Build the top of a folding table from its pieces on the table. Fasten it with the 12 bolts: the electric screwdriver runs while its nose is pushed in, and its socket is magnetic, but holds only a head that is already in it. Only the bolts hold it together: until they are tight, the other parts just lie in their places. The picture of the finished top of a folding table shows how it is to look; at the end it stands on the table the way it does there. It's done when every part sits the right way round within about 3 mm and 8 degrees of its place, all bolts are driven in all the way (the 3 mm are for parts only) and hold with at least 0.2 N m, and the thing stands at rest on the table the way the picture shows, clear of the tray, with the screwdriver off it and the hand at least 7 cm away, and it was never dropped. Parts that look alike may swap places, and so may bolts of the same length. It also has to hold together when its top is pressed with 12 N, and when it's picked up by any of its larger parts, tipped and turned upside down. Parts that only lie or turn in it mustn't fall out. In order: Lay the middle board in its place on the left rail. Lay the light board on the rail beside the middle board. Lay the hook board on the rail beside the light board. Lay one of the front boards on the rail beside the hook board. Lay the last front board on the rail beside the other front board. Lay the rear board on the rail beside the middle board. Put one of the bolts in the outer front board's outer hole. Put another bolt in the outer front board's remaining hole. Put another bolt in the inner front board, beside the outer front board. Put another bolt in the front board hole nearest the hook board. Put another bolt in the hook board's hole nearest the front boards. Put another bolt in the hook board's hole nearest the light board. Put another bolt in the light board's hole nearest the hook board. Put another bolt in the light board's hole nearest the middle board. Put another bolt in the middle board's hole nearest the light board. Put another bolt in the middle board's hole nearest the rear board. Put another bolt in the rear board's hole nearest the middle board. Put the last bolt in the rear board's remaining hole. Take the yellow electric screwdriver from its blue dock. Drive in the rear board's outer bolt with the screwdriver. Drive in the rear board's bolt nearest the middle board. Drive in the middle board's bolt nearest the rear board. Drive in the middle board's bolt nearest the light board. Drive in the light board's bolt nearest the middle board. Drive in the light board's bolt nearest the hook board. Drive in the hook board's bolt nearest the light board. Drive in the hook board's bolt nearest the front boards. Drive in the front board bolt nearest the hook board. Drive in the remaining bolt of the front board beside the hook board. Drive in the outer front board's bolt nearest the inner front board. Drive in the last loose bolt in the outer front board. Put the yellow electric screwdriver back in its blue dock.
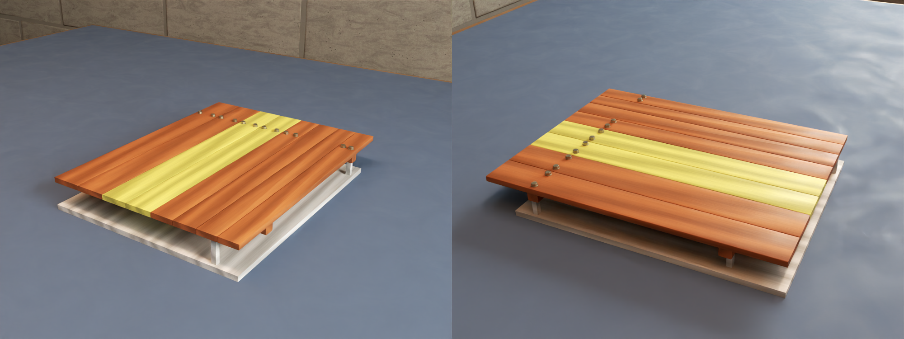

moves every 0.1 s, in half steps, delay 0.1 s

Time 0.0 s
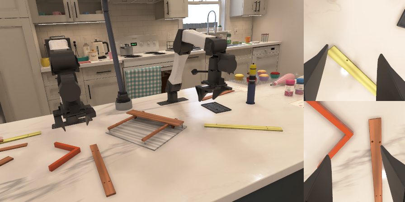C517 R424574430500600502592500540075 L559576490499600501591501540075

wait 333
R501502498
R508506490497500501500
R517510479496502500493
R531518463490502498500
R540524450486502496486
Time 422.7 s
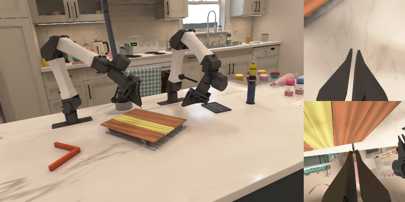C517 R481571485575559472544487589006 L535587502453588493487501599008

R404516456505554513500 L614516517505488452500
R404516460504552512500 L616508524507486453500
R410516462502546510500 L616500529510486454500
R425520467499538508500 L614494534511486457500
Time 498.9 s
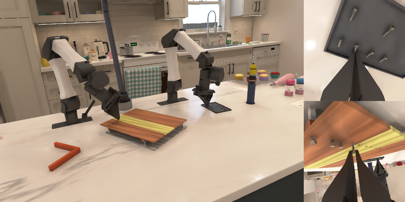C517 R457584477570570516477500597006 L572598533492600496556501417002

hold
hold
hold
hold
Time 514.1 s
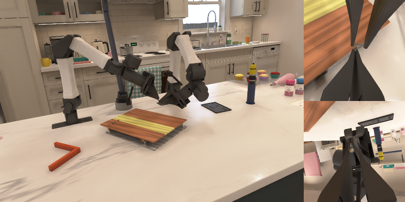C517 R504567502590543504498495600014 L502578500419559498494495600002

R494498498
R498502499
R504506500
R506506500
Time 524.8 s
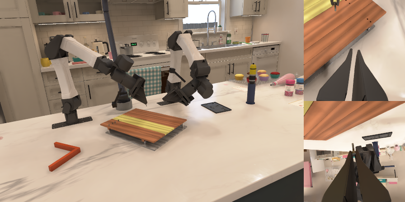C517 R487571491582557507488504599006 L508576502422563498502506600008

R405526469498480521500 L527512533458536480500
R405524473501480518500 L530516536458538480500
R420524480504484512500 L533516535461538479500
R436524486503488508500 L536516534462540478500
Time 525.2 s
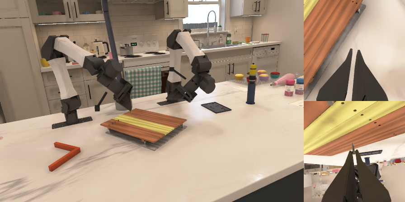C517 R469576484572568516475504597006 L514578509430572496528532590008

R458524491502492505500 L538516533462542478500
R477524493 L541518532464542478500
R491520496 L543518533466542477500
R496516498502500501500 L543516533468544478500
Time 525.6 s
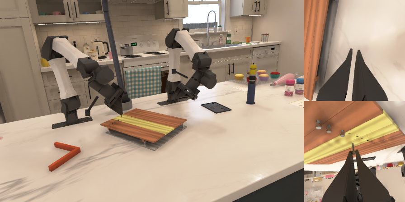C517 R460581481568570521469502595006 L521581515440580495557547568008

L548516531469546476500
L551518528471546477500
L552516526473548476500
L554514527473548476500
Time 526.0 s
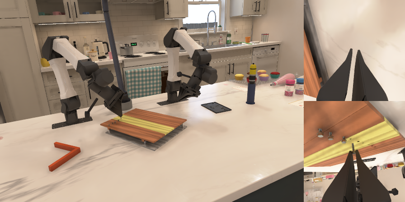C517 R459582481568570521469501595006 L530584521452587494581547536008

L555510525476548475500
L555508523478550476500
L556512521482552475500
L557518524484552476500
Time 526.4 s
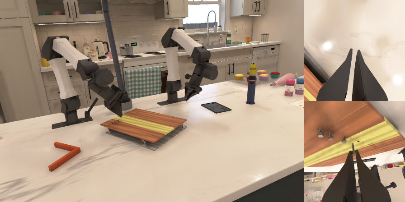C517 R459582481568570521469501595006 L541586526465593493594535498008

L561522525487552475500
L563522526488552476500
L564520524490554476500
L562516522495554476500
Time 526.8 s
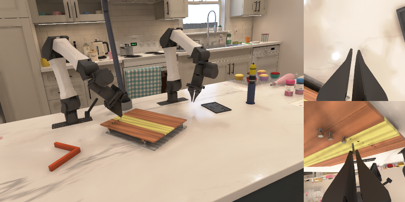C517 R459582481568570521469501595006 L553590531478597495591518462008

L560512523497554477500
L556512526500554478500
R500504500 L548508524501550481500
L538504518502542484500
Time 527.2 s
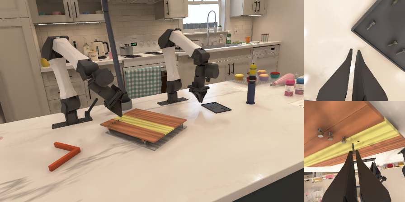C517 R459582481568570521469501595006 L565593536492600498571504430008

L528502512503528488500
L517502507503518493500
L509502504
hold
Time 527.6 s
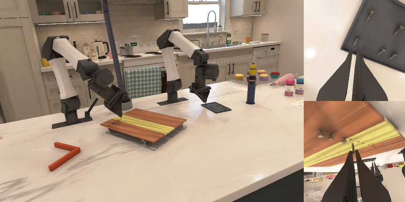C517 R459582481568570521469501595006 L570594538500600501554500416008

L501500503
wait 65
L501504503500502500500
R498504499 L501508503501506503500
L499514502501508503500
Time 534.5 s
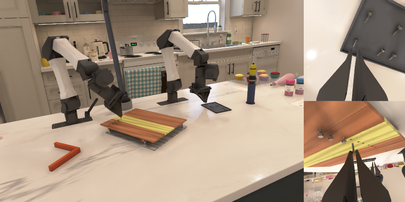C517 R459583481568570521469501595006 L571594538500600501553500415008

R499506497 L497518501502510501500
R499508497 L497520501502508501500
R498508499 L499518502501506503500
R499506502 L499512502
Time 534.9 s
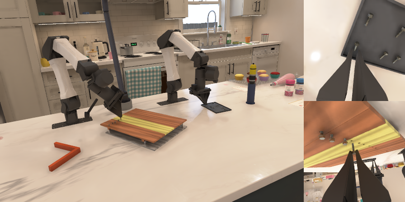C517 R459583481568570521469501595006 L571597539499600502548502413008

R500506500 L497508501
R499508497
R502508501 L499504502500500500500
R502508501
